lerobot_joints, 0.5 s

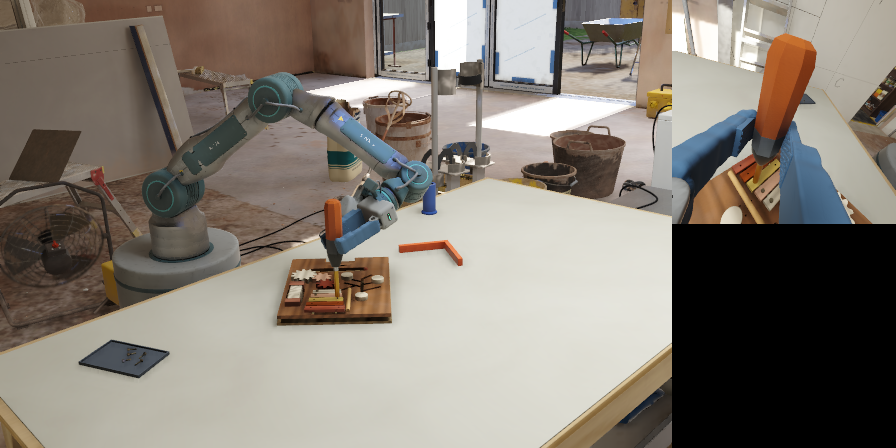R joints -25 47 78 -55 103 -45, 592 48 164, -12 -94 -33, -99 12 0, 33. Torso joints 16. Base. Camera 1688 -878 713, -71 62 -34, 67 74 -5
{"j1.pos": -25.4, "j2.pos": 46.8, "j3.pos": 78.3, "j4.pos": -55.1, "j5.pos": 103.0, "j6.pos": -45.0, "grip.pos": 37, "t1.pos": 15.8, "forward.pos": 0.0, "left.pos": 0.0, "turn_left.pos": 0.0}

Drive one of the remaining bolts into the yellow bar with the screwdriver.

{"j1.pos": -25.4, "j2.pos": 46.9, "j3.pos": 78.3, "j4.pos": -54.9, "j5.pos": 102.8, "j6.pos": -45.1, "grip.pos": 22, "t1.pos": 15.7, "forward.pos": 0.0, "left.pos": 0.0, "turn_left.pos": 0.0}
